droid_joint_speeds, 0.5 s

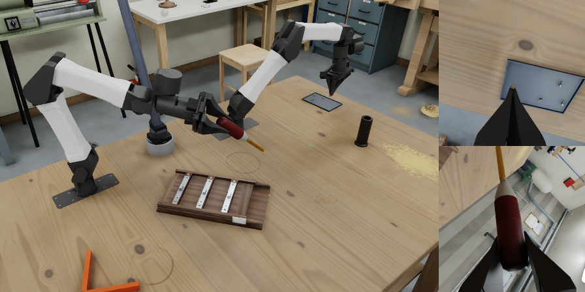R joints 54 -12 125 -11 98 38, 321 63 234, 69 70 -21, -49 66 57, 35. L joints -77 44 55 78 86 17, 178 713 74, 8 6 -100, -99 -7 -8, 2. Camera 1027 -464 782, -67 47 -58, 59 81 -2

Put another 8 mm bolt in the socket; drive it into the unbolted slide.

[0.00, 0.00, 0.00, 0.00, 0.00, 0.00, 0.60, 0.39, -0.45, 0.58, -0.14, -0.13, 0.36, 1.00]
